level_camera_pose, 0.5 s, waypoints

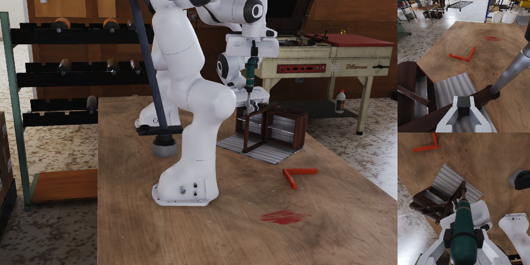R 212 302 1604, 0 100 0, -100 0 4, 31. L 244 488 1648, 43 44 -79, -88 3 -47, 0. Camera 674, 1 34 94, 100 -3 0
R553576651500600500400500504031 L561622662543544421412503453000

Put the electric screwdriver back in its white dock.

R553569651501600500400501504000 L561623662542542419411500454000
